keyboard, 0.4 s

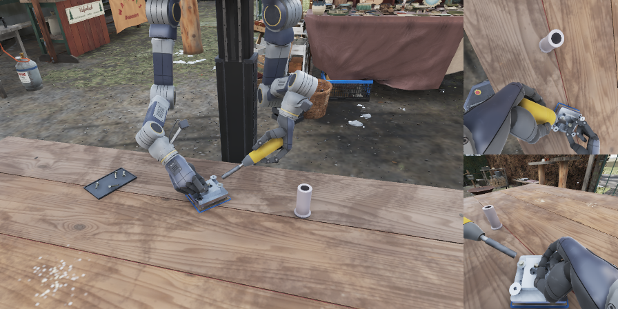R -101 622 793, 61 78 16, 26 0 -97, 0, tips 18 40 106, 19 55 107, 6 45 63, -10 43 56, -22 42 51. L 67 528 835, -88 43 -22, -46 -87 15, 28, tips 15 -25 124, 22 -68 124, 6 -68 123, -10 -43 57, -21 -42 51. Base. Camera 662, -2 54 84, 100 4 0

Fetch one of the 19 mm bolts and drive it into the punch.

R> a6 f5 s2 i1 L> a16 f11 s3 q1 j2 x15
